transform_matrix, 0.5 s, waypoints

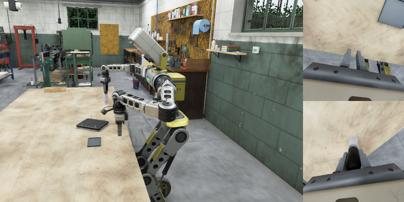R 393 -643 893, -1 0 -100, -51 -86 0, 33. L 330 309 871, 1 0 -100, 0 -100 0, 17. Base. Camera 400 1490 1395, -20 -94 -28, -98 20 2
right matrix: 0.863 -0.505 -0.006 0.393 -0.505 -0.863 -0.001 -0.643 -0.005 0.004 -1.000 0.893; gripper: 0.033
left matrix: 1.000 0.002 0.005 0.330 0.002 -1.000 -0.003 0.309 0.005 0.003 -1.000 0.871; gripper: 0.017
base: 0.000 0.000 0.000

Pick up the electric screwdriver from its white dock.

right matrix: 0.863 -0.505 -0.007 0.393 -0.505 -0.863 0.000 -0.643 -0.006 0.004 -1.000 0.913; gripper: 0.023
